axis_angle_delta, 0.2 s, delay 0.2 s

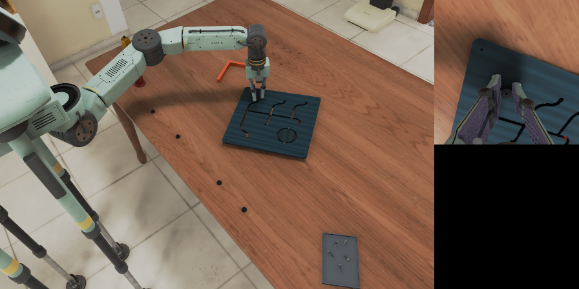R 867 -90 47, -2 -3 -100, 82 -57 0, 17. Base. Camera 198 -920 1014, 31 57 -76, 80 -59 -11

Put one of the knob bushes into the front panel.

position: 0.0 0.0 -0.3; rotation: -0.71 0.70 0.10 0.4; gripper: 0.0
